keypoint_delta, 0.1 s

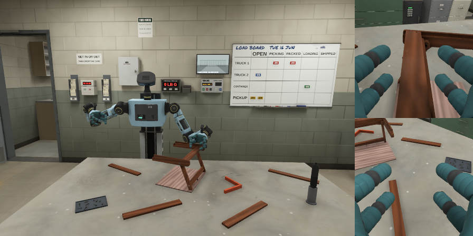R -534 286 1445, 65 33 -69, -73 0 -69, 46, tips 19 -31 131, 19 31 131, -19 31 131, -19 -31 131. L 117 398 1258, -42 18 -89, -91 -7 41, 49, tips 19 33 131, 19 -32 131, -19 -33 131, -19 33 131. Base. Camera 625, 0 18 98, 100 0 0

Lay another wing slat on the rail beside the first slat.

R522554490504496506515496508t500500500i500500500m500500500r500500500 L494468511516505495471501512t500488498i500517496m500517496r500483496 B500500500
